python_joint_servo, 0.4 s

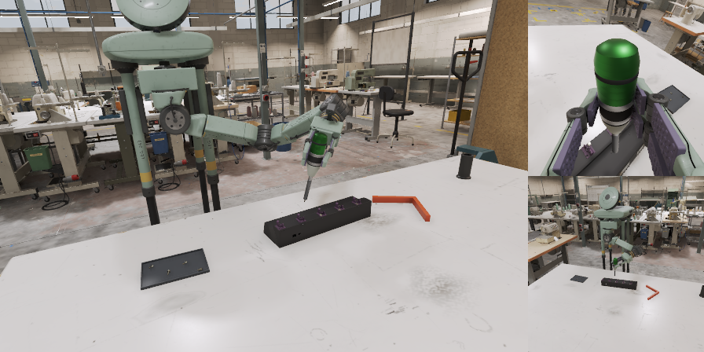R joints -83 69 60 83 60 73 39, 774 265 210, 64 -68 -36, -64 -73 24, 37. Torso joints 613. Base. Camera 1391 -131 429, -87 36 -34, 40 92 -6
arm.servo_j([-1.452, 1.212, 1.053, 1.456, 1.054, 1.272, 0.679])
arm.gripper.move(0.037)
torso.move(0.613)
base.move(0.000, 0.000, 0.000)

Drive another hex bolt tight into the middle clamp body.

arm.servo_j([-1.426, 1.148, 0.975, 1.354, 1.012, 1.308, 0.964])
arm.gripper.move(0.020)
